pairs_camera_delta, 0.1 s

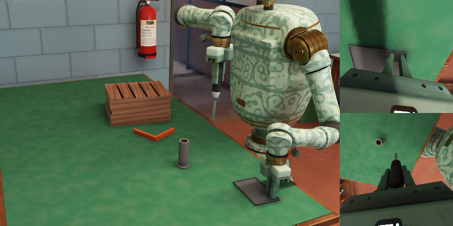R 171 -121 1385, -2 93 37, 58 -29 76, 31. L 339 268 1298, -2 93 37, 28 36 -89, 16. Base. Camera 741, 2 -93 -37

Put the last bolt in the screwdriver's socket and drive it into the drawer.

R: position x=+0 y=-1 z=+0 grip=-31 | L: position x=+1 y=+1 z=+0 grip=-3
